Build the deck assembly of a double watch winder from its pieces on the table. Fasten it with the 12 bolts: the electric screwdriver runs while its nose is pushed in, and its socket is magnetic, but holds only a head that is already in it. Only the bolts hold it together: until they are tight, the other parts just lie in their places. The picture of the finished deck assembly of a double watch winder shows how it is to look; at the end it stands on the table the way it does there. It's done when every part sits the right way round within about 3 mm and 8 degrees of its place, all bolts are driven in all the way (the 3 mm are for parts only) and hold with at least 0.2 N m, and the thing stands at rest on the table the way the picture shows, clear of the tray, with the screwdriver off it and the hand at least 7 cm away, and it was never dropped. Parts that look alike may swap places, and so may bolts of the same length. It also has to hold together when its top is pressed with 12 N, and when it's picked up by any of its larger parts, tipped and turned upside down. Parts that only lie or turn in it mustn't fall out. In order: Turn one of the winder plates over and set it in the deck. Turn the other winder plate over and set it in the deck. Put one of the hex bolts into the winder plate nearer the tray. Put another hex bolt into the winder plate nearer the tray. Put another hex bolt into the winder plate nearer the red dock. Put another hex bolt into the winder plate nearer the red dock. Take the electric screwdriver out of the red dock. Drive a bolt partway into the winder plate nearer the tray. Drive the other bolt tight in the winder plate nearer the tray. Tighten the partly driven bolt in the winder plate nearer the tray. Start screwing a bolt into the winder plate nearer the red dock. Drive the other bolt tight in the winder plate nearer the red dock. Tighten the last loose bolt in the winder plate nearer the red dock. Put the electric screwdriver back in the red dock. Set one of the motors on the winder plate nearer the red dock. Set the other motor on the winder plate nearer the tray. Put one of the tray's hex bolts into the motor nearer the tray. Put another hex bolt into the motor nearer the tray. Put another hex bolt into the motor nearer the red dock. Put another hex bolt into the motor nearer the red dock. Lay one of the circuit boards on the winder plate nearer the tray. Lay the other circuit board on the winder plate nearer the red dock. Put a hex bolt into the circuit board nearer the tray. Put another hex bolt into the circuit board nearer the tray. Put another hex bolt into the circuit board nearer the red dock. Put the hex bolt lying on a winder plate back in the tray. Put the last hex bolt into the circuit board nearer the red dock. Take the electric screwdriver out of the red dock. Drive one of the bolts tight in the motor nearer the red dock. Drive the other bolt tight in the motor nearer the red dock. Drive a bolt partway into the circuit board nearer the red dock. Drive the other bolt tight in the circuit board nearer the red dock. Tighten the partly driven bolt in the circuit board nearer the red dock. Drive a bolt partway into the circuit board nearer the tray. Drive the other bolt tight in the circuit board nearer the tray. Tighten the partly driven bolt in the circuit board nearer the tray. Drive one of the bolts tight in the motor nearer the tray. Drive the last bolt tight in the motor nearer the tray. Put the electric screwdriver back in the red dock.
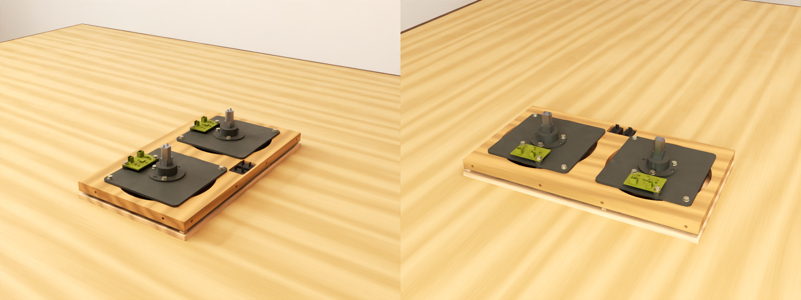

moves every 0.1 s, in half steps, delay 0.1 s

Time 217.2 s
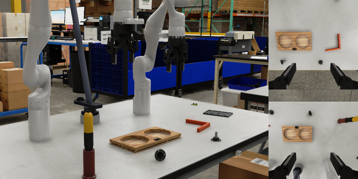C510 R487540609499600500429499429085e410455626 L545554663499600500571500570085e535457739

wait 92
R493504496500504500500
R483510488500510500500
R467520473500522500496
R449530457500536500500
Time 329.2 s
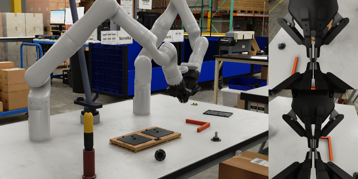C510 R557593686535574557586499449005e469484640 L561594693470581449414500550021e558463766

R497496497 L503498503
R495490491 L505496509
R489482483 L512490519
R481480474496500501500 L519488529501500499500
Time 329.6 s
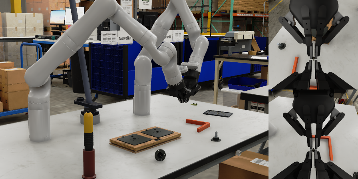C510 R556591685534574557586499449005e467482640 L562593694470580449414500550008e556462767

R464488465488498505500 L531492542506498497500
R448500459481498509500 L546500553510498499500
R435516454474498513500 L560512562514496498500
R427526451470496517500 L567524569517494495500
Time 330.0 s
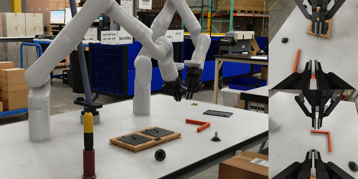C510 R547590677531581550587498450005e461476643 L570592703473583452413499549008e555462769

R423530449468496519500 L568528573520494492500
R424530448467498517500 L568528573521494494500
R423528449467496517500 L570526572521492494500
R423528449467496517500 L571528573522492491500
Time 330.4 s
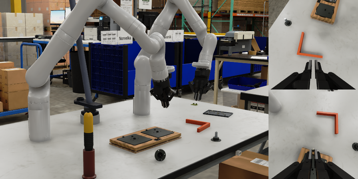C510 R531596666519593531588498452005e455472651 L584597719478590463410497544008e558463769

R424528448467496517500 L571528570522494491500
R425530449468496519500 L570528569520494492500
R430532451471498516500 L570526569520494492500
R441538460474498513500 L571528570520492489500
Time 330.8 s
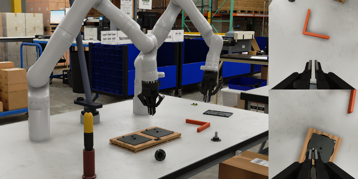C510 R514602655506599510589499455005e452471659 L600603735486596475408496539008e564466768

R460546475484498509500 L573530569520492489500e530518480
R478550488491498505500 L573530569520492489500
R492544494 L574528571519492491500
R497532500 L573528569519494491500
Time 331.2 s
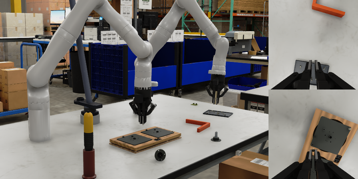C510 R507612650501600500590499457005e456474663 L615609750494599488406498533008e571471765

R499520501 L563532562516494491500
R500510500 L548538546514494492500
L529542525
L513540505504500496500
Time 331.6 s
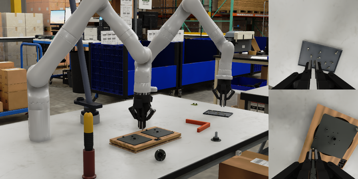C510 R507615650501600500590499457005e457475663 L628617762499600498404499528008e579476764

L504528502
L499514499
L497504500500500500500
hold
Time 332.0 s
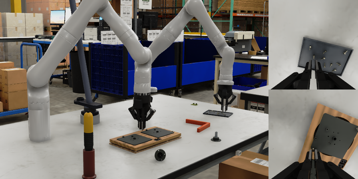C510 R507615650501600500590499457005e457475663 L628621762500600500404500529008e581478763

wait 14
L500500500500500500503
R500502500 L500502497500504500503
R499504501 L496504493500508500492
R499506501 L492506491500512500500
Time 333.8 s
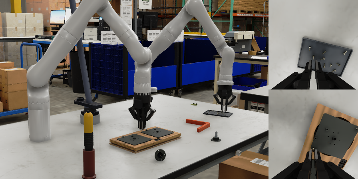C510 R507616650501600500590499457005e458475663 L628621761500600499405500531011e581478763

R500506500 L490508490500512500500
R499504499 L495508491500508500500
R499504499 L496508493
L496506490500502500500
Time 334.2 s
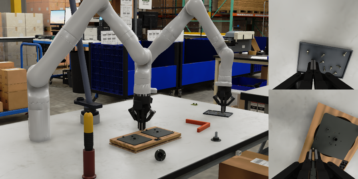C510 R506617650501600500590499457005e458476663 L626623760500600499407500537000e581479763

R500502500 L492504486
R500504500 L492504483
L492504486
L493500490
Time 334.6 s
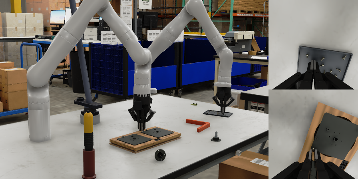C510 R506617650501600500590499457005e458476663 L625623757500600499407501538000e581478761

L496498496500500500514
L503494503500500500506
L507490510500500500509
L512490516
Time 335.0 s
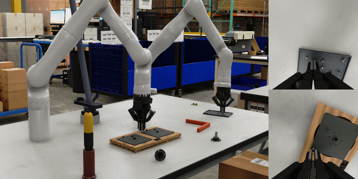C510 R506617650501600500590499457005e458476663 L625622757500600500407500538014e580478761

L514494517
L508498514
L501500507
hold
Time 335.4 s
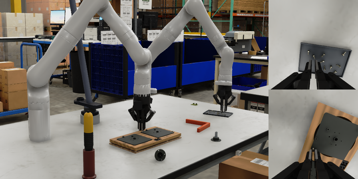C510 R506617650501600500590499457005e458476663 L627621760500600499407500538008e580478763

hold
hold
hold
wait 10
R499502501 L499502499500492500500
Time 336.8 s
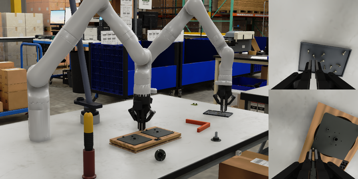C510 R506617650501600500590499457005e458476663 L627621760500600499407500538008e580478763

R499498501 L494502497500482500492
L488504492500468500500
R501496501 L485504490500456500500
L485506490500460500500
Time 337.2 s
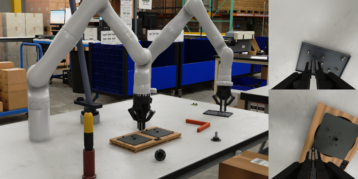C510 R506617650501600500590499457005e458476663 L625622758500600499401500516000e580477760

L492508494500472500500
R501502499 L496508493500486500500
L497508491
R500504500 L499506487
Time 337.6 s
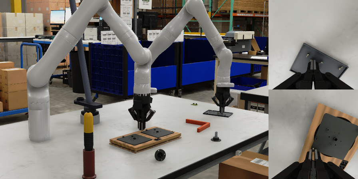C510 R506617650501600500590499457005e458476663 L624623756501600499400501503000e580478757

L501506486
R500504500 L501504486
L500502492
L500496500
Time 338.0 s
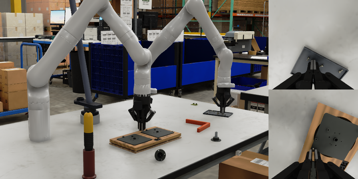C510 R506617650501600500590499457005e458476663 L624623754501600500400501503000e580478756

L504490507500500500514
L507488513500498500509
L508492517
R500500500 L505498514500498500500
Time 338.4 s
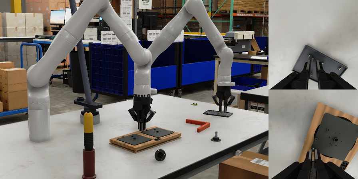C510 R506617650501600500590499457005e458476663 L625621756500600500400500502007e579477757

L504498507
hold
hold
L501500501
Le502500493
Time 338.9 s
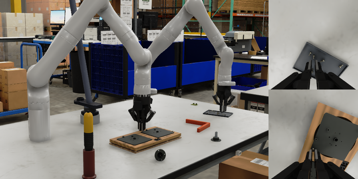C510 R506617650501600500590499457005e458476663 L625621757501600500400501501008e580477758

hold
L499500499
hold
hold
hold
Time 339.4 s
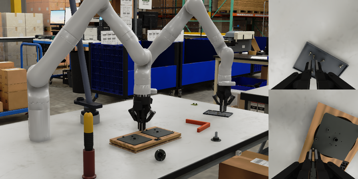C510 R506617650501600500590499457005e458476663 L625621758501600500400501501008e580477757

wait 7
R501500499 L499504499500502500500
L500508497500504500500
R500502497 L497512497
R499504499 L499514499500504500500
